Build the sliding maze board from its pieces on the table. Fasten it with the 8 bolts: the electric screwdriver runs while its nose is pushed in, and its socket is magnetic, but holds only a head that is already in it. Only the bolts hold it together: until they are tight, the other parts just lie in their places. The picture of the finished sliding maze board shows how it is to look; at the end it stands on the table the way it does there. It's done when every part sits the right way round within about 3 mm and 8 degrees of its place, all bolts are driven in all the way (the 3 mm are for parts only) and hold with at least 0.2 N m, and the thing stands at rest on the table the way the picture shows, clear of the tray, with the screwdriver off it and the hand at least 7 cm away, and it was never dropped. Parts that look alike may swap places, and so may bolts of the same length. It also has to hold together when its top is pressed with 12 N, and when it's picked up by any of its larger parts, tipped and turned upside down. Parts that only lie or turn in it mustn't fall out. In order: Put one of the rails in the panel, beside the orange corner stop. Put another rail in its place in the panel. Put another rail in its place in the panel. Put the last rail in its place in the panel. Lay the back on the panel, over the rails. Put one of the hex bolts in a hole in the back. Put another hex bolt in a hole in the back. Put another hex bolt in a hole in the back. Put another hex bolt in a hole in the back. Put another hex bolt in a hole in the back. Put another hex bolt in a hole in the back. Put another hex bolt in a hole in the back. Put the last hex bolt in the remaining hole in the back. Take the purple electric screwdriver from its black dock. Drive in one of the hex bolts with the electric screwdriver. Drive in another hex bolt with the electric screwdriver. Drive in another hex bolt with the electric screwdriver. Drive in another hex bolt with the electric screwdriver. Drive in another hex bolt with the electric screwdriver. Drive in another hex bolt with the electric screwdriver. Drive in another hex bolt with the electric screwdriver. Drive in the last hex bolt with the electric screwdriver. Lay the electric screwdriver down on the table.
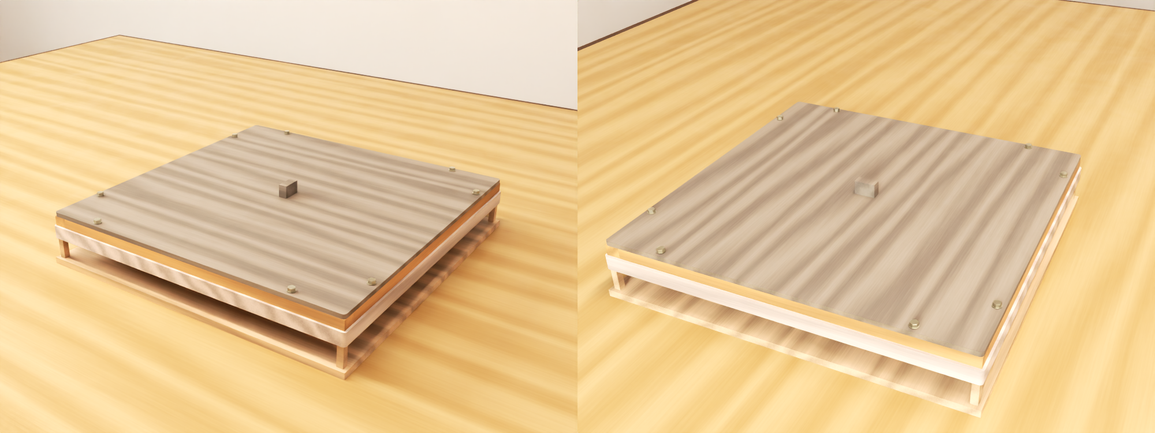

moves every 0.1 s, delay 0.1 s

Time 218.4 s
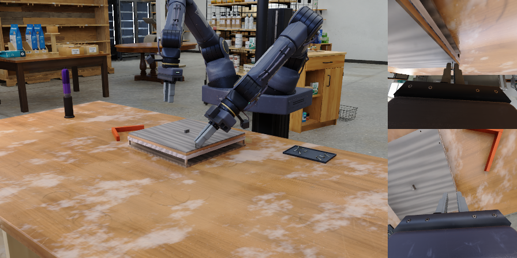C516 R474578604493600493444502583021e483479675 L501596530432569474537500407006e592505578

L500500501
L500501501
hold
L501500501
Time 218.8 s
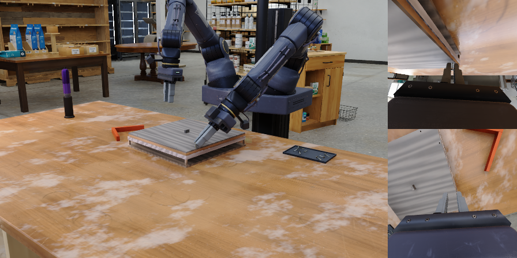C516 R474578604493600493444502583021e483479675 L501596530432569474537500407006e592506578

L501500501
hold
L500500501
hold
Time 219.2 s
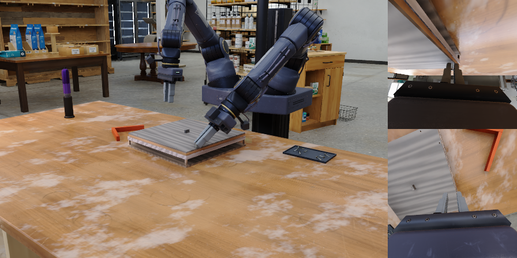C516 R474578604493600493444502583021e483479675 L501597530432569474537500407006e593506578

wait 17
L500499501500500500509
L500500502
hold
L500499502500501499500
L500498501501501498500
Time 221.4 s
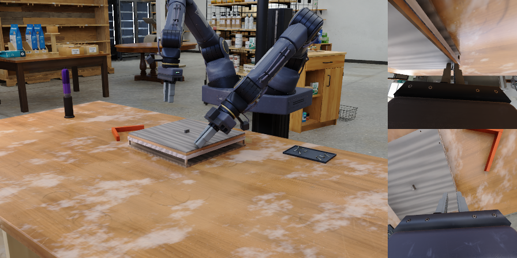C516 R474578604493600493444502583021e483479675 L501597530433569474537500407007e592506578

L500498501501500498500
L501499501501500496500
L501501502503500490500
L502501502506500485500
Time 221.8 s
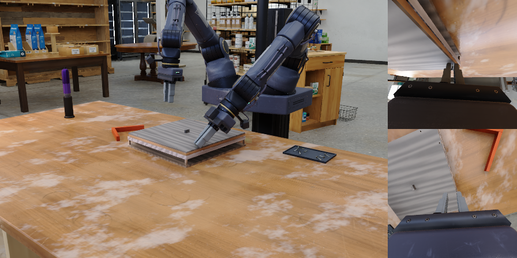C516 R474578604493600493445502583021e483479675 L501597530437573476536500407007e585502581

L502500502506500484509
L502500501506499484500e456496520
L502500501506499483500
L501500502506500483500
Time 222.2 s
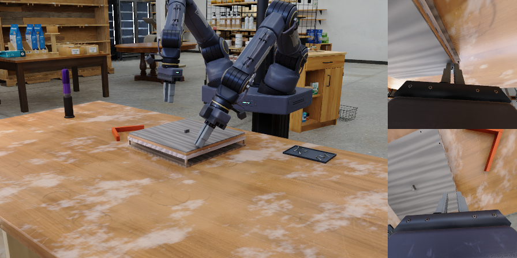C516 R474578604493600493444502583021e483479675 L502598530456588484536501407007e567499589

L501500501506500483500
L502500501505500486514
L501500501502500492506
L502496501500500498497
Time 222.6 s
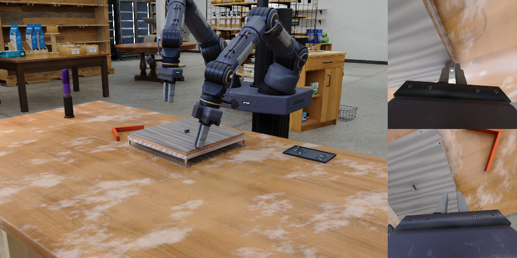C516 R474578604493600493444502583021e483479675 L502598530477597491536500407021e557504592

L505488502500500500500
L513483504501499499500
L528487508505498496509
L542493511508496493500
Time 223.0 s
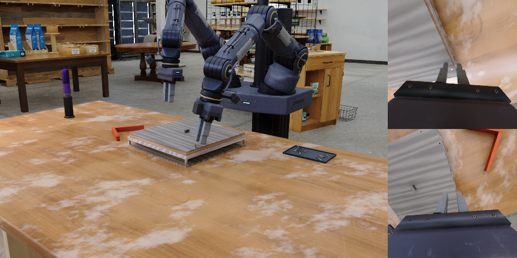C516 R474578604493600493444502583021e483479675 L506593531479597492538501407020e561499593

L551499513511493490500
L552502514512492489497
L551504514512492488497
L548504514512493487500
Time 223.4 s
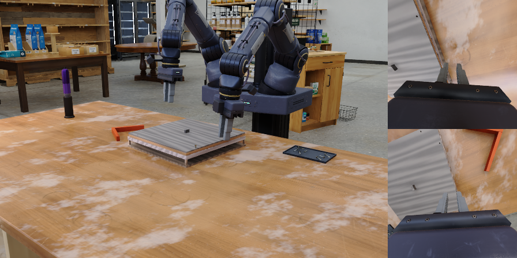C516 R474578604493600493444502583021e483479675 L528593537493600507548509412020e566495592

L546504513512493487500
L544503513511492487497
L545503512511492485500
L543502512511493485500
